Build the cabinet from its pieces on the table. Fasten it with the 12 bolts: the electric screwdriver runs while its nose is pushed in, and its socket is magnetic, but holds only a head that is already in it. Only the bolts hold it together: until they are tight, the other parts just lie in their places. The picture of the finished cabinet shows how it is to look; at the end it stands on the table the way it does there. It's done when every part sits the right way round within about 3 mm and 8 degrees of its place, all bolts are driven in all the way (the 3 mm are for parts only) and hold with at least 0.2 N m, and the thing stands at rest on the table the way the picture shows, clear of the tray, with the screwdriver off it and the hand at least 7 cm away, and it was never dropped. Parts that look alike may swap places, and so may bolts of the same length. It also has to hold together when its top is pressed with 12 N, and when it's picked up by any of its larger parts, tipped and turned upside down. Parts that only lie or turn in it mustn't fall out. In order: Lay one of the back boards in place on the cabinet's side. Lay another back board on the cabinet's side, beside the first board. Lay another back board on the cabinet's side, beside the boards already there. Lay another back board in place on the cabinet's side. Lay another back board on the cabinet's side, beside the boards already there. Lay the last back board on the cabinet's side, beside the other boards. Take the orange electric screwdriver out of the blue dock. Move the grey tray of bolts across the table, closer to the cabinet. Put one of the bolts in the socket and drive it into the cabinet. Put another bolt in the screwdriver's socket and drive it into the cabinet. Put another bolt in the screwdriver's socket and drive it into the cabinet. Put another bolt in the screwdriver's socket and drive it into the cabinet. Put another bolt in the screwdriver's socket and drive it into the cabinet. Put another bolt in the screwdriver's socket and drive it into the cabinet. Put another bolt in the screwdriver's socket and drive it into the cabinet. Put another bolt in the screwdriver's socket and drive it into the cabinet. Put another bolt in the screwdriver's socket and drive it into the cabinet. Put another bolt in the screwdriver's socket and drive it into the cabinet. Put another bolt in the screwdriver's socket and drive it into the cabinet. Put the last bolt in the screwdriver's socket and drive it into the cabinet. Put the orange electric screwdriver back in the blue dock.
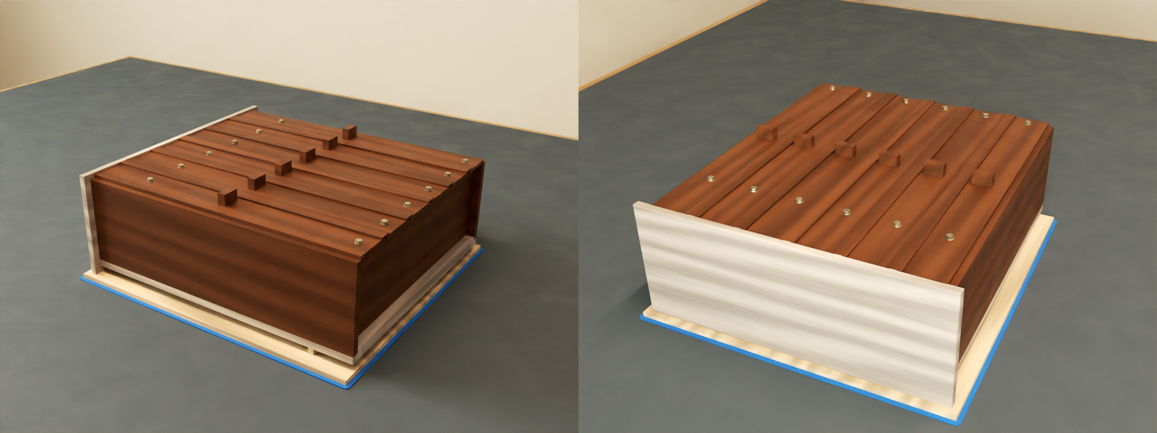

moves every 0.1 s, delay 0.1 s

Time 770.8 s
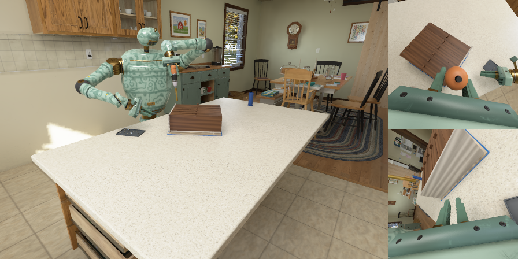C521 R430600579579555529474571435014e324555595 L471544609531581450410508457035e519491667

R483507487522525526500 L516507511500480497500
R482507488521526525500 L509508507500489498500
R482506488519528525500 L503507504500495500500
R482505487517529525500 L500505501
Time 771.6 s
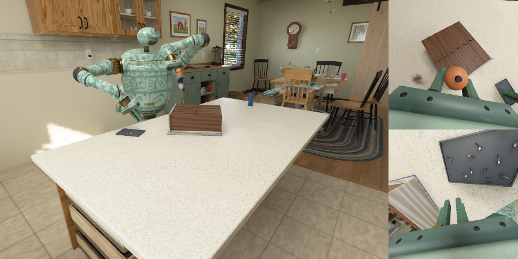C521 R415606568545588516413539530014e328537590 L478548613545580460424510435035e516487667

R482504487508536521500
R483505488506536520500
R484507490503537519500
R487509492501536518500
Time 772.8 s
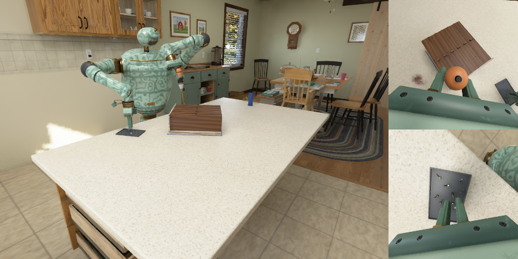C521 R403614560500600500484500599014e342531587 L478548613545580460424510435035e516487667

hold
hold
L500498501
hold
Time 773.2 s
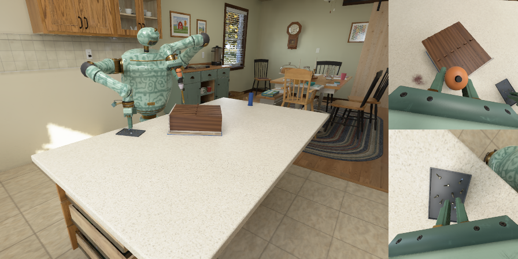C521 R403614560500600500484500599014e342531587 L478549613545580460424511435035e516487666

hold
hold
hold
hold
L501498502
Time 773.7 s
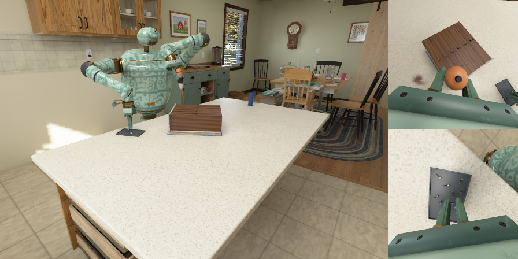C521 R403614560500600500484500599014e342531587 L478548613545580460424511435035e516487667

L501500502
L500502502
L499503501
L499502501
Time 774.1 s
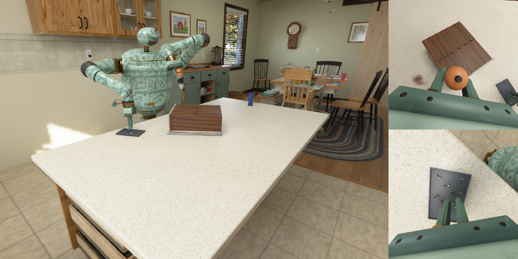C521 R403614560500600500484500599014e342531587 L478549613545580460424510435035e516487666

L499501501
L498500501
R500500501
hold
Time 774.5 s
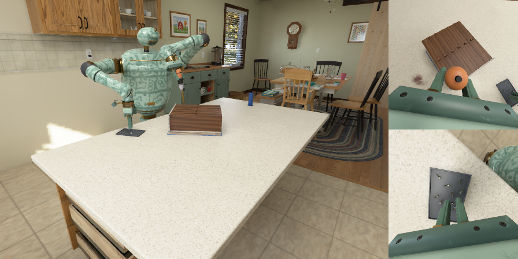C521 R403614560500600500484500599014e342531587 L477550613545580460424511435035e515487666

L500498502500500502500
L502498502500500503500
L505499501500500504500
L507500499500500505500
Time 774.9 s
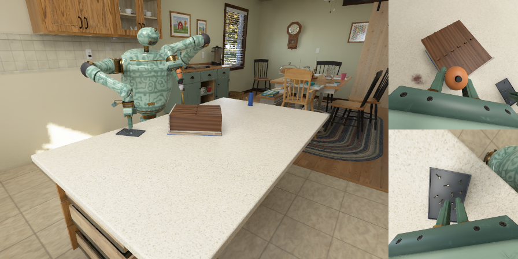C521 R403614560500600500484500599014e342531587 L478550613543581460424509435035e518489668

L508500499500500506500
L508500501500500506500
L508499501500500505500
L506500500500500504500
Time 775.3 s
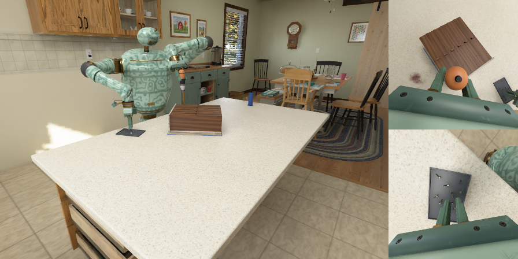C521 R403614560500600500484500599014e342531587 L482551613536584461424503435035e525494672

L504500500500500503500
hold
L500499501
hold
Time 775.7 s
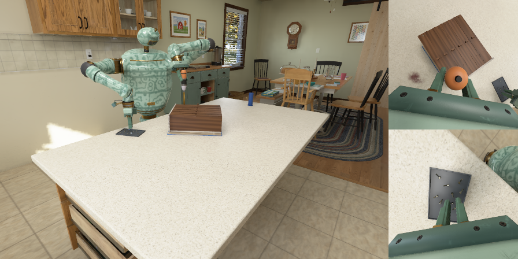C521 R403614560500600500484500599014e342531587 L484551613533586461424500435035e526495673

hold
hold
Le480462515
hold
hold
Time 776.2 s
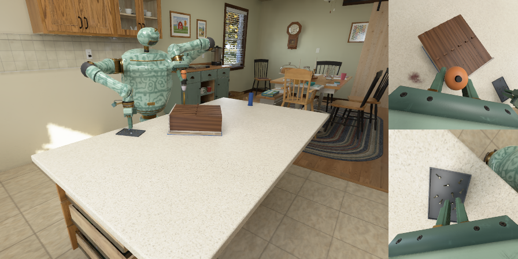C521 R403614560500600500484500599014e342531586 L484551613533586461424500435035e522486677

hold
L501500501
L500500502
L499499503
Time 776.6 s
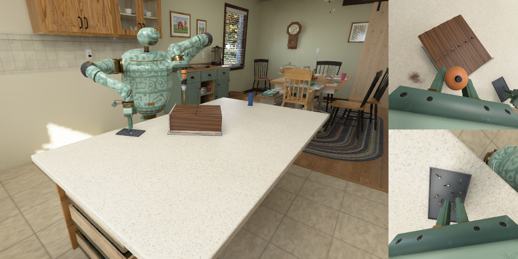C521 R403614560500600500484500599014e342531587 L484551613533586461424500435035e522486677

L500500503
L500500502
L500500501
L500500500
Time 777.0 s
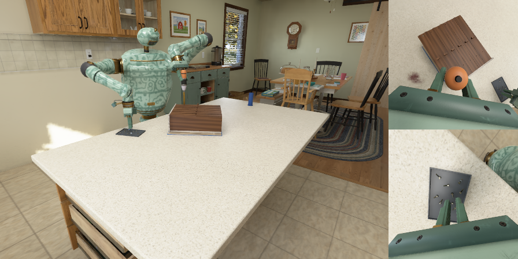C521 R403614560500600500484500599014e342531587 L484551613533585460424499435035e522486677

L500500499
L499500498
L499500498
L500499499
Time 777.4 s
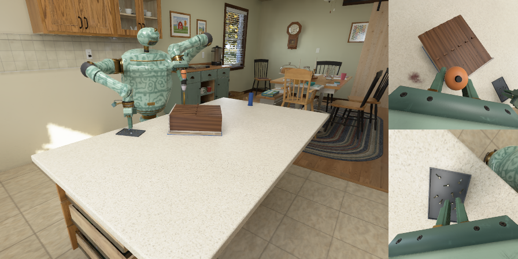C521 R403614560500600500484500599014e342531587 L484551613533586461424501435035e521486676

hold
hold
L500499501
hold
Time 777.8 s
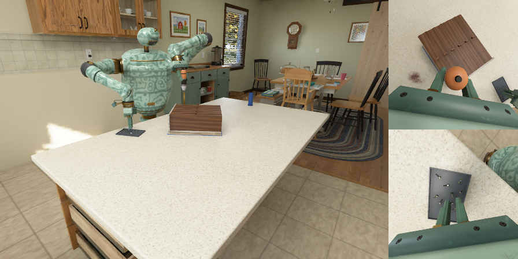C521 R403614560500600500484500599014e342531587 L484551612533586461424501435035e521486677

L500499501
hold
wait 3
L499501501
L499502501
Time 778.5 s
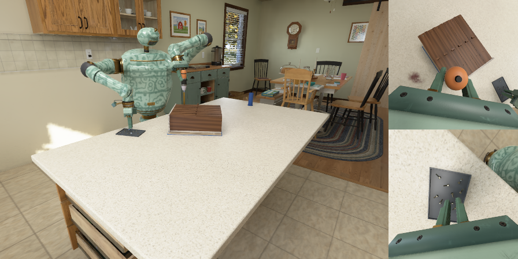C521 R403614560500600500484500599014e342531587 L484551613533586461424500435035e521486677

L500504501
hold
hold
L500503501
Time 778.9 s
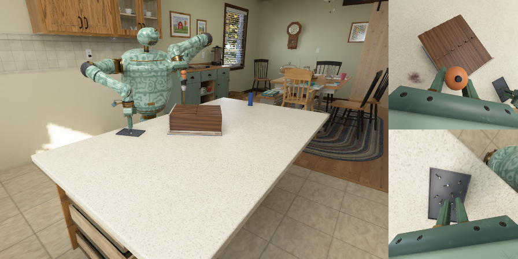C521 R403614560500600500484500599014e342531587 L484552613533586461424500435035e521486677

hold
L500504500
hold
hold
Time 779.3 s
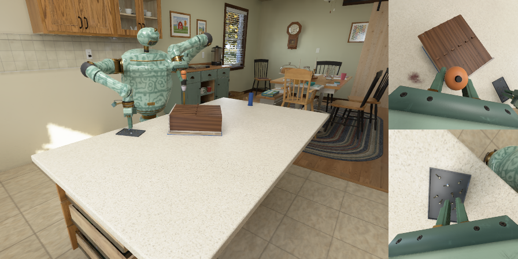C521 R403614560500600500484500599014e342531587 L484552613534586461424500435035e521486676

L500503501
L500504501
hold
hold
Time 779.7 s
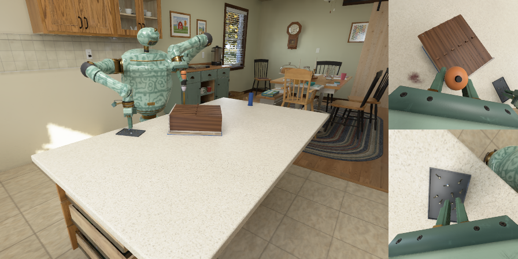C521 R403614560500600500484500599014e342531587 L484552613534586461424500435035e521486676

hold
hold
hold
hold
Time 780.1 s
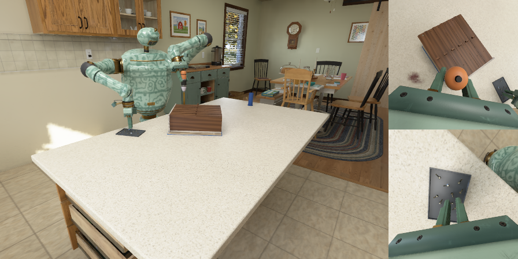C521 R403614560500600500484500599014e342531587 L484552613534586461424500435035e521486676

L500504500
hold
hold
hold
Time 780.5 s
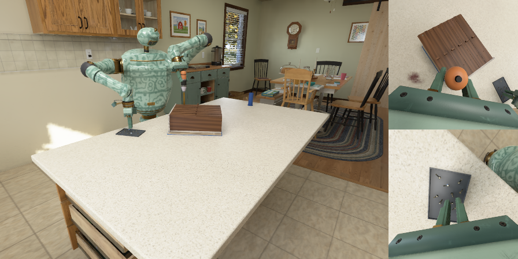C521 R403614560500600500484500599014e342531587 L484553613534586461424500435035e521486676

L500504501
hold
hold
L500504500
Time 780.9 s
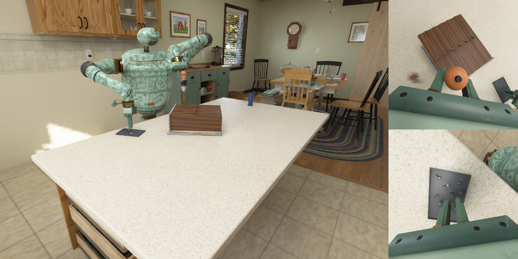C521 R403614560500600500484500599014e342531587 L484553613534585460424500435035e521486676

hold
hold
hold
L500504500
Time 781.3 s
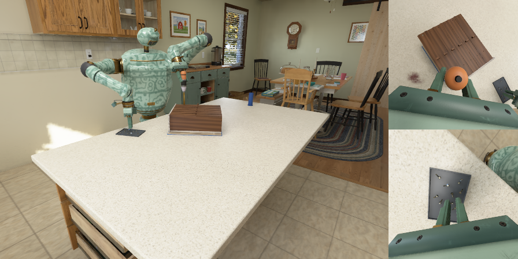C521 R403614560500600500484500599014e342531587 L484553613534585461424500435035e521486676

hold
hold
hold
hold
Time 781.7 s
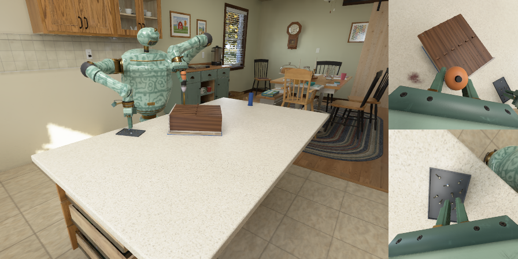C521 R403614560500600500484500599014e342531587 L484553613534585461424501435035e521486676

L500504500
hold
hold
hold
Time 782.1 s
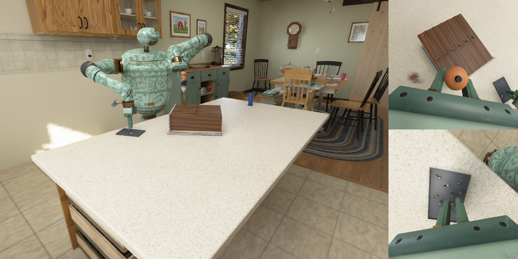C521 R403614560500600500484500599014e342531587 L484553613534586461424501435035e521486676

L500504501
hold
hold
hold
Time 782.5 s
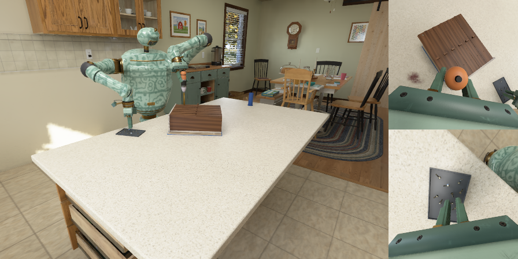C521 R403614560500600500484500599014e342531587 L484553613534585460424500435035e521486676

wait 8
R500501500500502500497
R500504500500505500500
R500508500500507500500
R500510499500508500500
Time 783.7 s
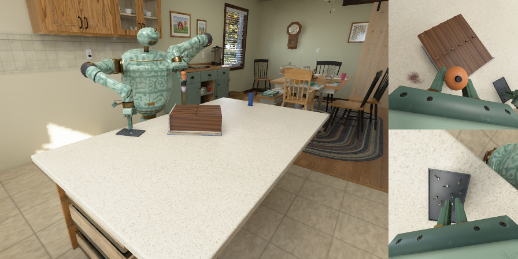C521 R403616560500600500490500600011e342533586 L484553613534585460424500435035e521486676

R500511499500507500500
R500509500
R500506500500501500503
R500503500
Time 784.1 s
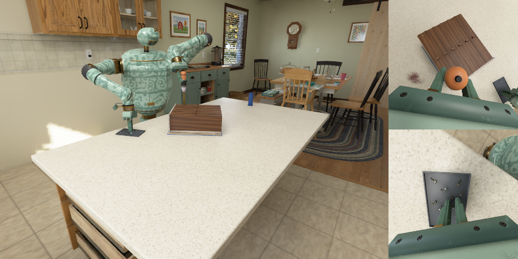C521 R403620560500600500497500600013e343535586 L484553613534585460424500435035e521486676

R500501500500500500497
hold
R500500501500500500497
hold
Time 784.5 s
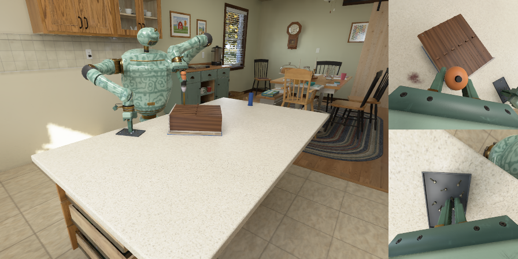C521 R403620560500600500497500600002e343536586 L484553613534585460424500435035e521486676

R500500500500500500497
hold
hold
R500500500500500500506
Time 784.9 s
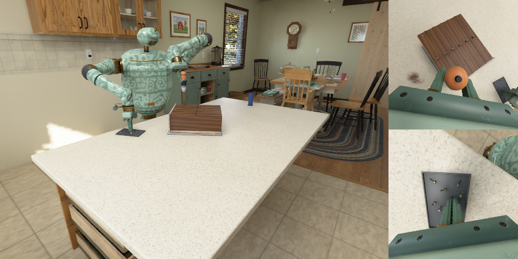C521 R403620560500600500497500600002e343536586 L484553613534585460424500435035e521486676

hold
hold
hold
hold
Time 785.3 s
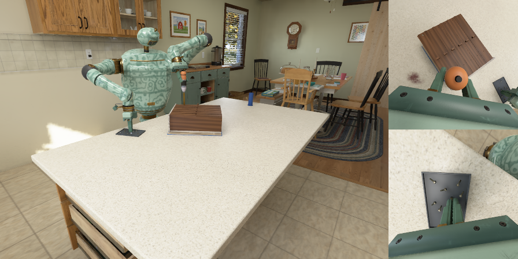C521 R403620560500600500497500600002e343536586 L484553613534585460424500435035e521486676

hold
hold
hold
R501500500500500500506
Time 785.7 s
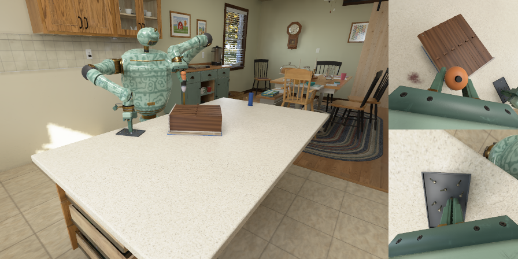C521 R403620560500600500497500600002e343536586 L484553613534585460424500435035e521486676

hold
hold
R500500500
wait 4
R500496500500499500500 L500500500501503500500
R500491501500498499500 L499493500501507500500
R503485504501492497500 L495486497500515501500
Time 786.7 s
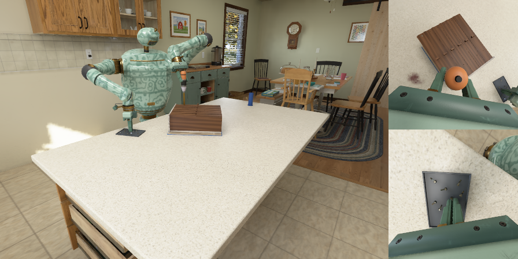C521 R403619560501600500495500600002e342535587 L483552613532586459421501439035e522487677

R507481508501485495500 L488479493500524501500
R511481512501476491500 L477480486500530500500
R514486515502467488500 L467487478500534500500
R516490516500463486500 L458493472499536500500
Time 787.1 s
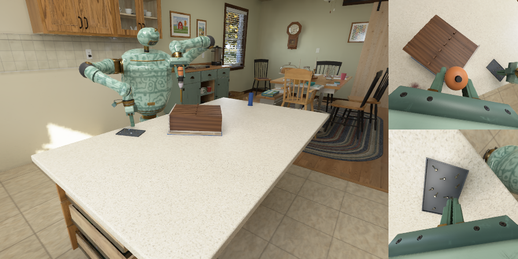C521 R408611565512599504462501592002e338532587 L474545607512586451403501477035e526492676

R516491517498462484500 L454497470499538500500
R515491517496462483500 L453499471499538500500
R515491516495462483500 L454499471499537501500
R515492516493463482500 L460502475499535501500
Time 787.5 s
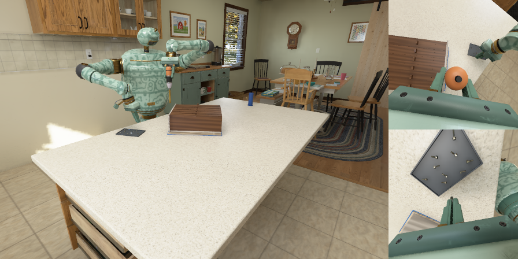C521 R415608571531594511420520556002e332535588 L454545594484586452405501532035e523501662

R515492515491464481500 L468507481500531501500
R515492514489465480500 L479509489499523500500
R514493514487466480500e491510504 L489508496499515500500
R515493514485466479500 L496505499500509500500
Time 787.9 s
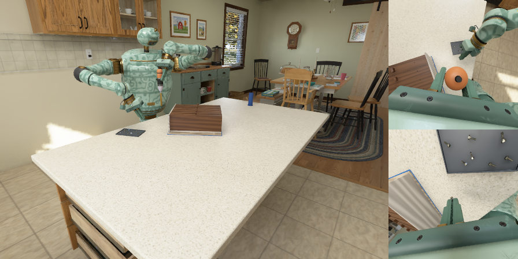C521 R421605577549585518413549504002e328539590 L445549588468586460423501564035e520510654

R515493513484467478500 L499502500
R515495511482469477500
R516496511480471476500
R516496511479473477500
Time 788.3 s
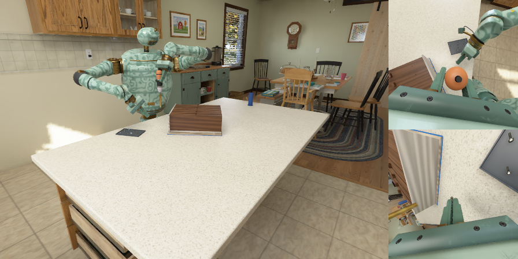C521 R428602582566572524443567453002e325547592 L444550588467586461425501566035e520511653

R517495511478473476500
R518495510477475476500
R518496510476477475500
R519495510474479474500
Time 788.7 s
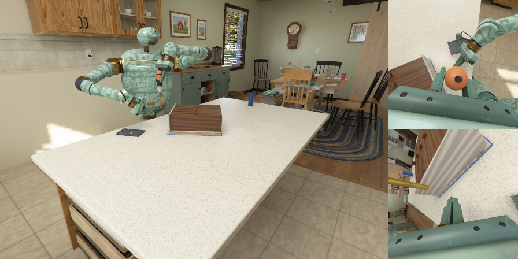C521 R436601586578555529492556417002e326557595 L444550588467586461425501566035e520511653

R520493509473481474500
R518491508474483475500
R514490505476486477500
R509491503481490482500
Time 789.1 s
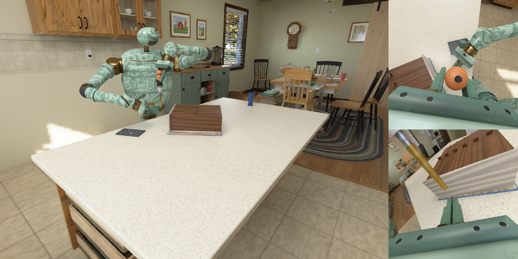C521 R444597589587537533528516406002e329568598 L445550588467586461425501566035e520511653

R505493502487494488500
R502496500492497493500
R500498500
hold
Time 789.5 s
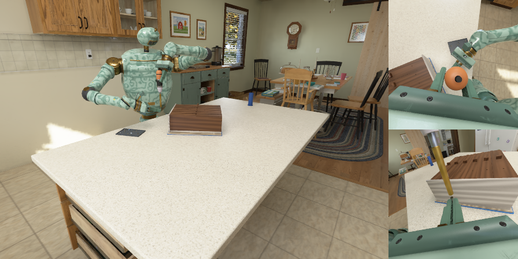C521 R445595589589531533535500406002e330571600 L444550588467586461425501566035e520511653

hold
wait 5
R500498501500500500504
R502496501
R503494502
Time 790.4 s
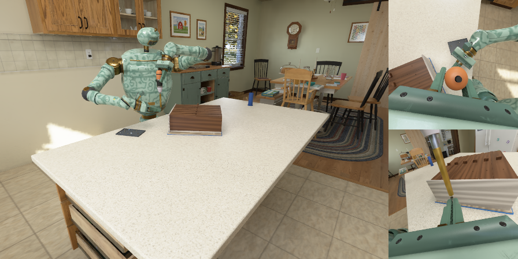C521 R445595589589531533535500406002e330571600 L444550588467586461425501566035e520511653

R502495502
R500497501
R499498500
R498498500
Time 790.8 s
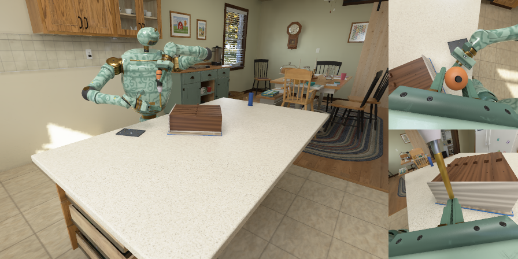C521 R446594590589531533535500406002e330570599 L444549588467586461425501566035e520511653

R498498499
R498499500
R498499501 L500499501500500500500
R498499501
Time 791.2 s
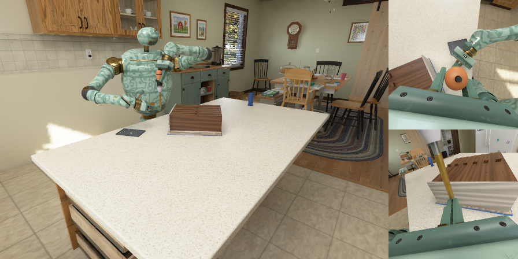C521 R445593589589531533535500406002e330570599 L444549588466586461425500566035e520512654

R499499499501500498500
R501498498502500496500
R502499500503500493500
R501499503503500490500
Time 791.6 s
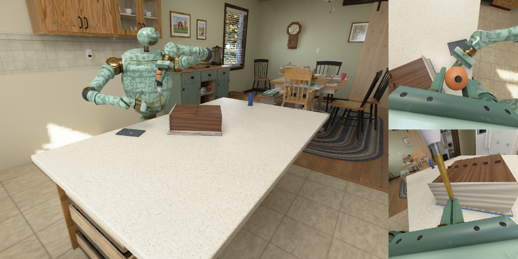C521 R445593589591525534535501406002e331573601 L444549588466585461425501566035e520512654

R501499503503500491500
R502498502503500494500 L500498502
R502496501
R502493501500500499500
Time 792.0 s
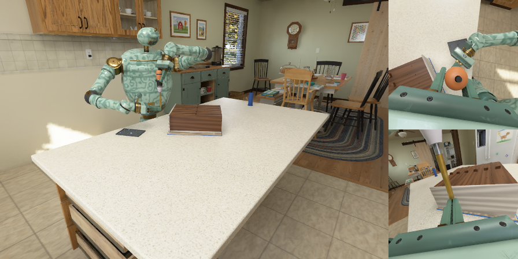C521 R446593590593514535535501406002e332578604 L445549588467586461425501566035e520511654

R502493501
R502494501
R501495501
L499502501500500501500
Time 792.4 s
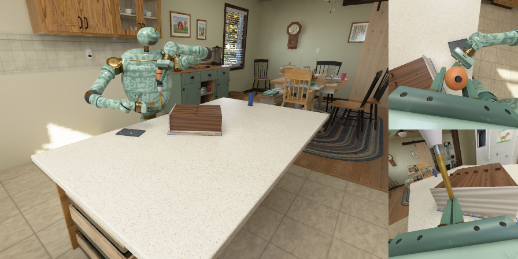C521 R447591590592515535535500406002e332577603 L445549588467586461425501566035e520511654

hold
hold
R499499501
R499501501
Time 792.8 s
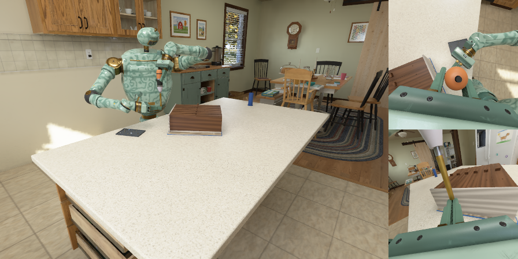C521 R446592590593515535535500406002e332577604 L445549588467586461425501566035e520511654

R499502500
R499501500
hold
hold
